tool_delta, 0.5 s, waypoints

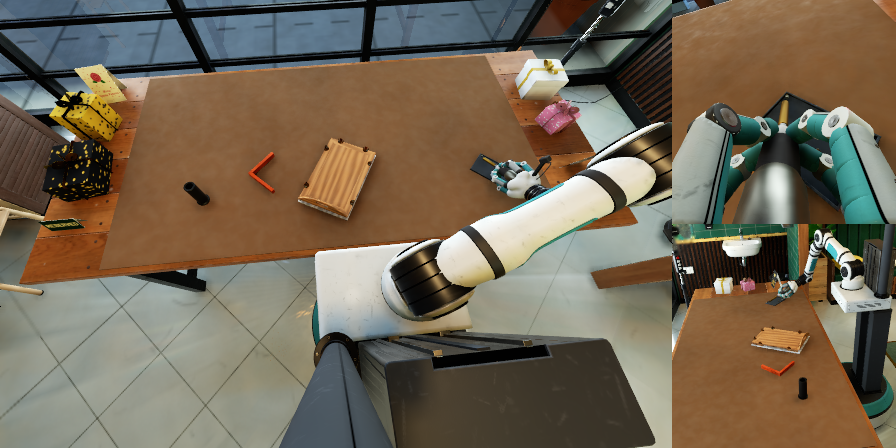R 615 771 532, -17 46 87, 44 83 -35, 20, tips 0 -22 143, 17 -6 141, 10 12 140, -10 13 141, -19 -7 143. Base. Camera 837, 0 92 38, 100 0 0

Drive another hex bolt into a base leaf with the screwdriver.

R496498511497507503485t499519489i477506484m488484485r511482486l526504482 B500500500
